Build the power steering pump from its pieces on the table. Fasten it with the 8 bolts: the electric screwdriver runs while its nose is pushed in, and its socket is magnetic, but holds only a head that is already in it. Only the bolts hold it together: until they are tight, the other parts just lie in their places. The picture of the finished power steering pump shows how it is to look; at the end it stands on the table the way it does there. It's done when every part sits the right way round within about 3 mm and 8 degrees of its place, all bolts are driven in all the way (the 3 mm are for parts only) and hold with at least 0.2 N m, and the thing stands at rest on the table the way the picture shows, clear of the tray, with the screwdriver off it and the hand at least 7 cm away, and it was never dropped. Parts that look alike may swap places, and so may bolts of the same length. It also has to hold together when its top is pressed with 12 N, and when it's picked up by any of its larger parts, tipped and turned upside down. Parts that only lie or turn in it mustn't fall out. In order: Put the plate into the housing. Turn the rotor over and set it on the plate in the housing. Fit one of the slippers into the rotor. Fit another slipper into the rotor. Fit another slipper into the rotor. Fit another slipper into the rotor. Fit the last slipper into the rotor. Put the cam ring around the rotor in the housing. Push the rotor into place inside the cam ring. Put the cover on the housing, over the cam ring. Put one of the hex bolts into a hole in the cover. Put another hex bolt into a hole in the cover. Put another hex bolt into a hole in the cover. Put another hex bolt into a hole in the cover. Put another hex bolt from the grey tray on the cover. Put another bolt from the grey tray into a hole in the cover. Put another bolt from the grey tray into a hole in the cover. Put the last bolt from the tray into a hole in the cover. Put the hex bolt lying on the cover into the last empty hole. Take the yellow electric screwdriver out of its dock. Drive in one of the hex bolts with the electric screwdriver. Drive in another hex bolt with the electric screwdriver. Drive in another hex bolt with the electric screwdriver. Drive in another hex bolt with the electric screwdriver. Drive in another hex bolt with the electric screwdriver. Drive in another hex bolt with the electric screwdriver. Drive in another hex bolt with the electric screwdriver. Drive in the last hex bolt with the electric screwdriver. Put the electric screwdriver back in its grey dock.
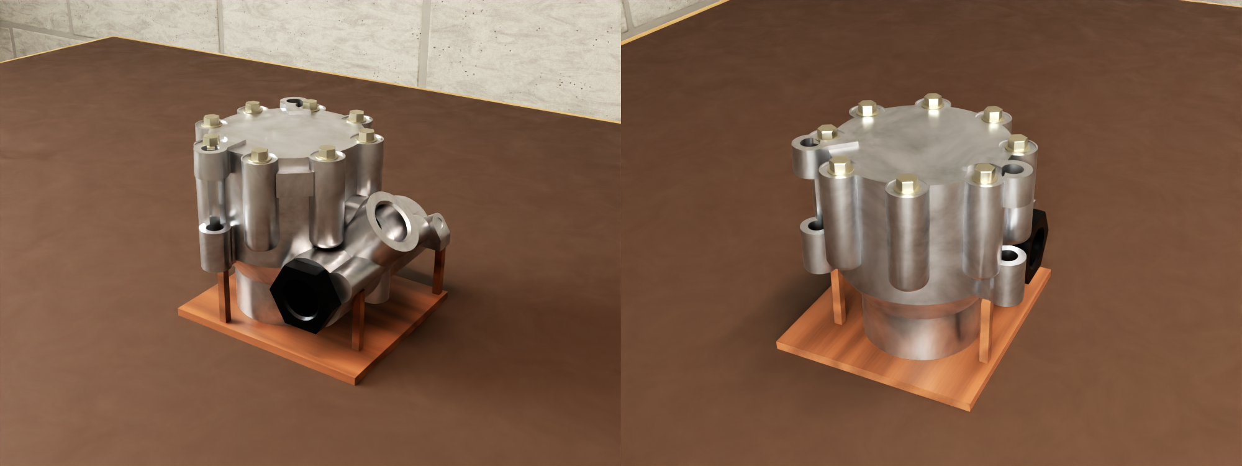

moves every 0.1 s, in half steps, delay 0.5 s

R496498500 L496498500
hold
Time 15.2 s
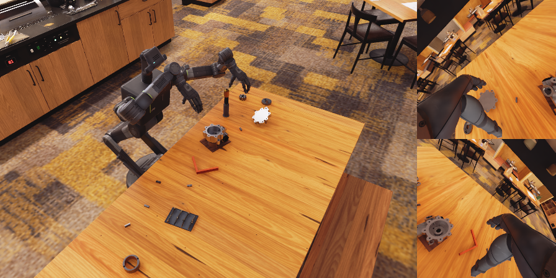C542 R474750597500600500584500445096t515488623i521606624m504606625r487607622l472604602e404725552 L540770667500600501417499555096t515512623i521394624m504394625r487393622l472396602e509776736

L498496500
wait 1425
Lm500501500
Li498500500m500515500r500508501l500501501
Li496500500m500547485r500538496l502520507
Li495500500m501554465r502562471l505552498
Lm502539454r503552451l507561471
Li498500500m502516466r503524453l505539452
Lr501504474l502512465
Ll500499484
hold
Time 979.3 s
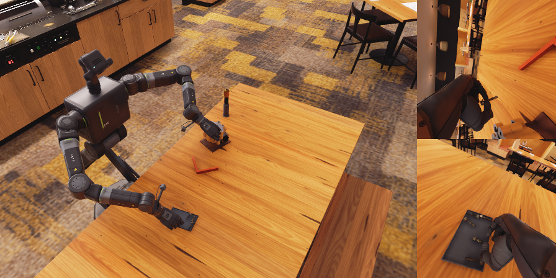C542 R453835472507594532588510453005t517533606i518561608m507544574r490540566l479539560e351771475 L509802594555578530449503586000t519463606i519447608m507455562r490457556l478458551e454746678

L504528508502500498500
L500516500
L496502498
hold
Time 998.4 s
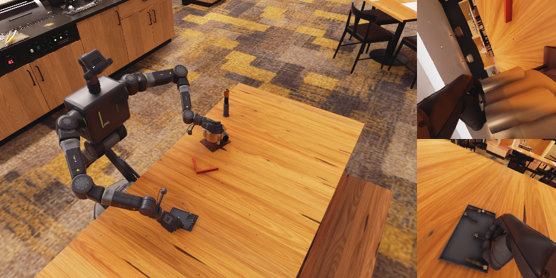C542 R453843472507594533587510452000t518538605i520554607m507544566r491540559l479540553e353774477 L516805613588531536460508591000t518462606i520447608m507455562r490457556l478458551e447754686

Rr500502499
hold
hold
hold
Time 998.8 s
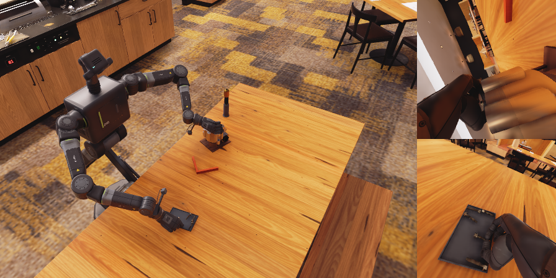C542 R453843473507594533587510452000t518538605i519554607m507545563r490541557l479541551e353774477 L516805613588531536460508591000t518462606i520447608m507455562r490457556l478458551e447754686

hold
hold
hold
hold
hold
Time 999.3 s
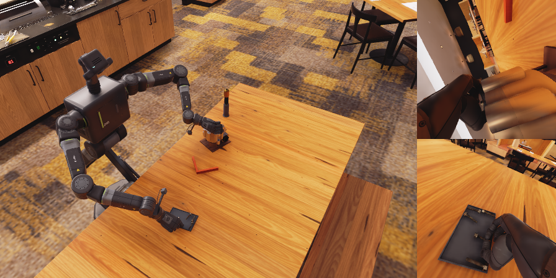C542 R453843473507594533587510452000t518538605i519553607m507545562r490543556l478542551e353774477 L516805613588531536460508591000t518462606i520447608m507455562r490457556l478458551e447754686

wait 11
Ri500497498
Rt500503500
hold
hold
hold
hold
hold
hold
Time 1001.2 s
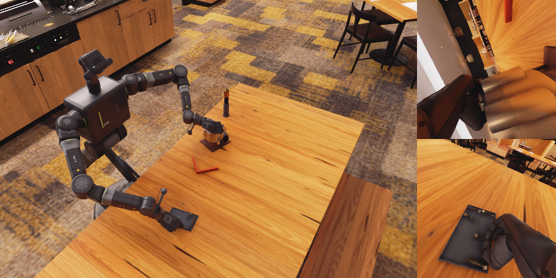C542 R453843473507594533587510452000t518537606i519553607m507545562r490543556l478542551e353774477 L516805613588531536460508591000t518462606i520447608m507455562r490457556l478458551e447754686

hold
hold
hold
hold
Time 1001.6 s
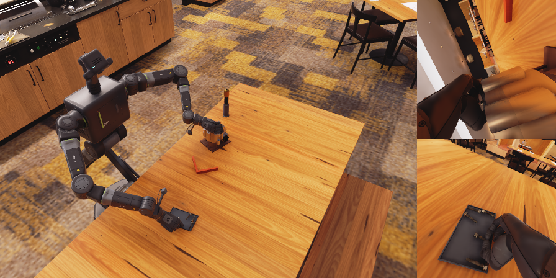C542 R453843473507594533587510452000t518537606i519553607m507545562r490543556l478542551e353774477 L516805613588531536460508591000t518462606i520447608m507455562r490457556l478458551e447754686

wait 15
R494502500 Lt500498499i500503499
R494500500 Lt499500500i500501500
R494494500i501496498 Lt500501500i500499500
R494486498 Lt500502500i500498500
R496476498e497484488 L496496498i500498499
R498466500 L492492498t500503500i500497499e504494496
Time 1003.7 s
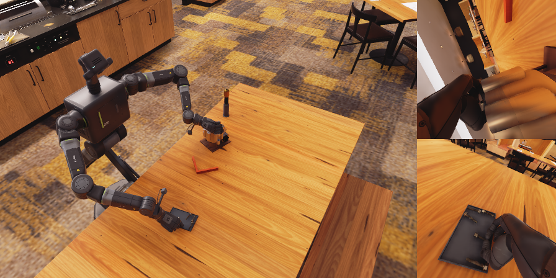C542 R453843473507594533587510452000t518538606i519554607m507545562r490543556l478542551e353774477 L516805613588531536460508591000t518462606i519447608m507455562r490457556l478458551e447754686

R500458502t500504498i500495497 L486484493t500506501i499492500m500501504r500502503l500502502
R500448500 L482474491t500505501i499493500m500502507r500503504l501503503
R498448510504500500500 L478470491t500502500i499496500m500501508r500502507l501502506
R495452528512504501500 L476464491m500500506
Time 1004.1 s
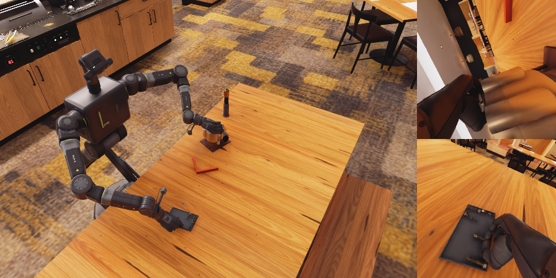C542 R453841472507594533587510452000t518538606i519554607m507545562r490543556l478542551e352773476 L516805613588531536460508591000t518464606i519445608m507455562r490457556l478458551e447755686

R492456548520508499500 L475466481496500502500t500500499i500499500m500500504r500501503l500500503
R491450562526510497500 L474478465492502504500i500499500m499500503r500500502l500500502
R491446570528512497500 L471488445488504507500r500500502l500500502
R491446574532514499500 L465490428484506509500m500500501
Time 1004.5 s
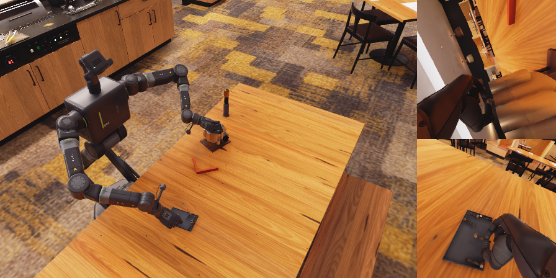C542 R453832473507594533587511452000t518538606i519554607m507545562r490543556l478542551e351769474 L513801611588531536460507591007t518469607i518437608m507457569r490460561l479461555e448753687

R490448578532514499500 L458488418481508511500r500500501e528504451
R488448580534512500500e484492493 L452486414479508511500r500500501
R488446582534512498500 L448484412479508513500
R488442582532512497500 L444484409479508515500
